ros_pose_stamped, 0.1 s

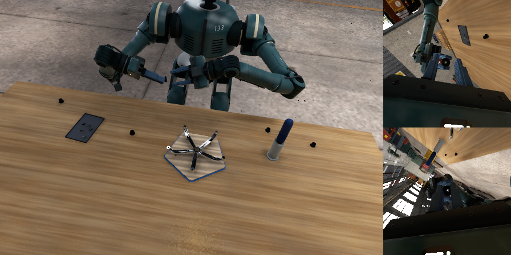R 447 -120 248, -5 93 -35, -64 -30 -71, 16. L 424 -72 249, 4 -93 -36, 64 30 -71, 34. Base. Camera 1185 67 808, -68 -5 -73, -15 99 6
right_pose: {position: {x: 0.4466, y: -0.1197, z: 0.2475}, orientation: {x: -0.778, y: 0.269, z: 0.212, w: 0.527}}
right_gripper: {position: 0.0162}
left_pose: {position: {x: 0.4240, y: -0.0721, z: 0.2488}, orientation: {x: 0.269, y: 0.779, z: -0.527, w: 0.208}}
left_gripper: {position: 0.0341}
base: {forward: 0.0000, left: 0.0000, turn_left: 0.000}

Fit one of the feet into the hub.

right_gripper: {position: 0.0003}
left_pose: {position: {x: 0.4301, y: -0.0812, z: 0.2488}, orientation: {x: 0.269, y: 0.779, z: -0.527, w: 0.207}}
base: {forward: -0.0001, left: 0.0002, turn_left: 0.000}
